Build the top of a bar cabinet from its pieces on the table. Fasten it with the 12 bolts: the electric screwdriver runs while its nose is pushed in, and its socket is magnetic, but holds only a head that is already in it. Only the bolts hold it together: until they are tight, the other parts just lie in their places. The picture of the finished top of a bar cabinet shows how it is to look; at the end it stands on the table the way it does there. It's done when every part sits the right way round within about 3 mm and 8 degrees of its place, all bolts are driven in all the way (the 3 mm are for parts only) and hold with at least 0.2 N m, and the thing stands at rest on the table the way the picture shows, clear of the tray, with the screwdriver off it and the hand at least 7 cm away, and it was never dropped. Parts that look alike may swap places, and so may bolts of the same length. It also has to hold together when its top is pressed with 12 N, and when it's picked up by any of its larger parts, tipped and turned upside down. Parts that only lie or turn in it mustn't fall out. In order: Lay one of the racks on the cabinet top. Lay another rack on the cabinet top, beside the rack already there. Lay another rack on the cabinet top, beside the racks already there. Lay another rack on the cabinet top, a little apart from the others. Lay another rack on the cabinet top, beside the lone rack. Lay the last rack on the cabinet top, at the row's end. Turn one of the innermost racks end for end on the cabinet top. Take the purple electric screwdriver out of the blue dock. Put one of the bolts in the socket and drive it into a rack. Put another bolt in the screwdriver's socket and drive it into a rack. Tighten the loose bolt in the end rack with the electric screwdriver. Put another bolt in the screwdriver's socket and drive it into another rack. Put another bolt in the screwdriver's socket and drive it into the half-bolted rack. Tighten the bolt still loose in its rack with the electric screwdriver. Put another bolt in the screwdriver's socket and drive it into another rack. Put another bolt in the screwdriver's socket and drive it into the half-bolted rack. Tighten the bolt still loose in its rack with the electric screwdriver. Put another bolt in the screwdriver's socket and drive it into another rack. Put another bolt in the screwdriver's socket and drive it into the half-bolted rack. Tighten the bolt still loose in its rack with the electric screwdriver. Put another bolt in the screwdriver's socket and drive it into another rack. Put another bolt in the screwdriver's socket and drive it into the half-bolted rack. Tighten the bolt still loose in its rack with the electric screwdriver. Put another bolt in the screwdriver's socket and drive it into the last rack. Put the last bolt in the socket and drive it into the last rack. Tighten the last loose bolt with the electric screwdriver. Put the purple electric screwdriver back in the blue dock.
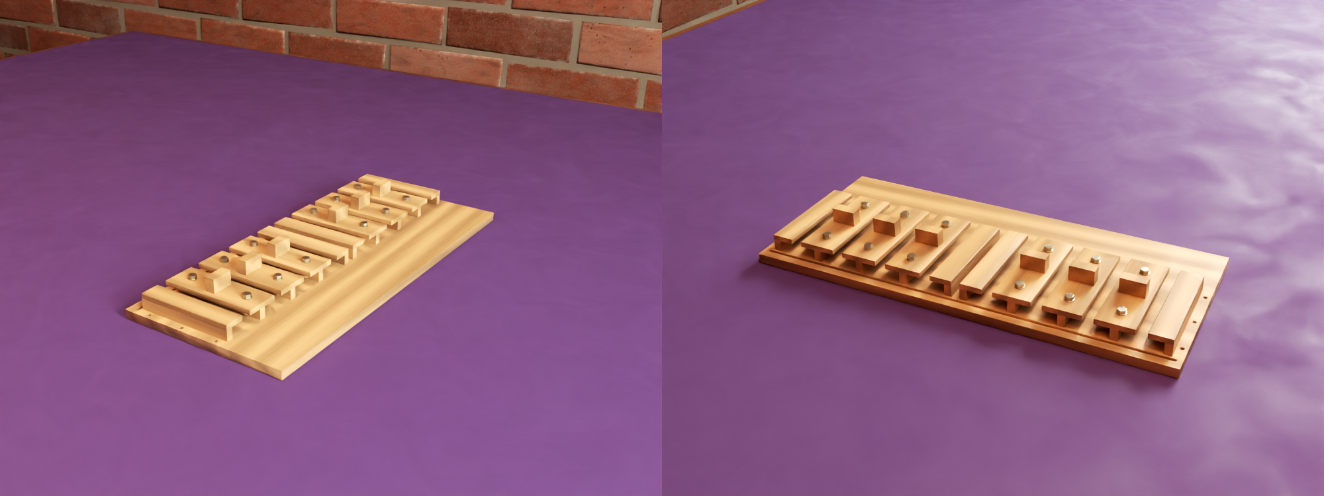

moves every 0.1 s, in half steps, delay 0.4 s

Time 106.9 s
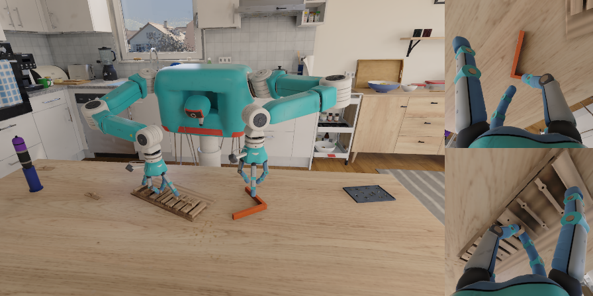C524 R437627444505600497554500584004t500491623i587500616m500509624r409500613e375563484 L522604421500600500401500511018t500515623i590500614m500484623r404500609e589538446

hold
hold
hold
hold
hold
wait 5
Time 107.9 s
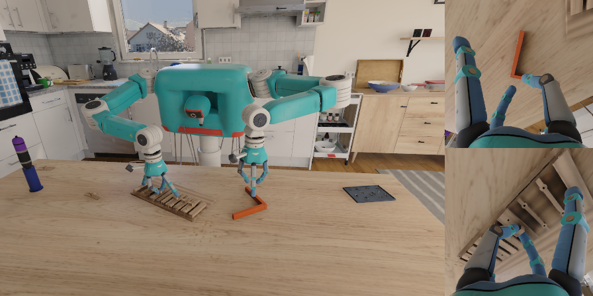C524 R438627443505600497554500584004t500491623i587500616m500508623r409500613e375563484 L522604421500600500401500511018t500515623i590500614m500484623r404500609e589538446

hold
Rt500502499m500497499
Rt500501500m500499500
Rt500499500m500501500
Rt500497500m500503500
Rt500496500m500504500
Rt500495500i502500499m500506500r499500499
Rt500497500i505500496r497500497
Ri507500495m500503500r496500496
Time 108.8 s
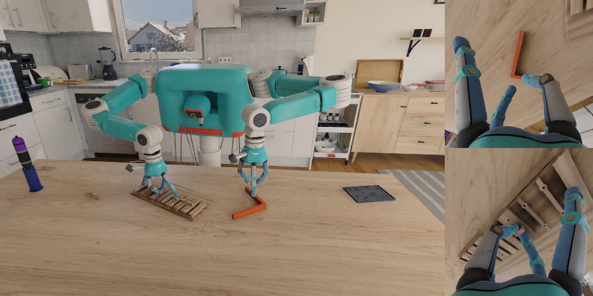C524 R438627443505600497554500584006t500490623i587500616m500509624r409500613e375563484 L522604421500600500401500511018t500515623i590500614m500484623r404500609e589538446

Ri507500495r497500497
Ri505500496r498500498
hold
Ri502500498
Rr496500497
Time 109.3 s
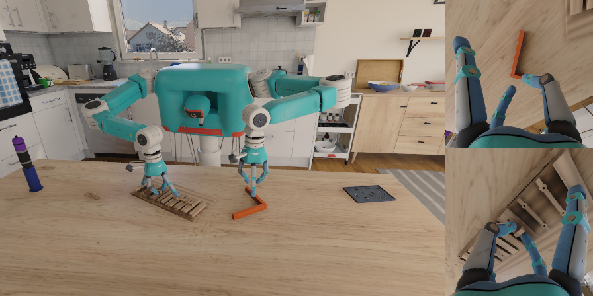C524 R438627443505600497554500584016t500485623i590500613m500515624r410500614e375563484 L522604421500600500401500511018t500515623i590500614m500484623r404500609e589538446

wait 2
Ri503500497r497500497
Rr497500497
Rr497500497
Rr498500498
Rr498500498
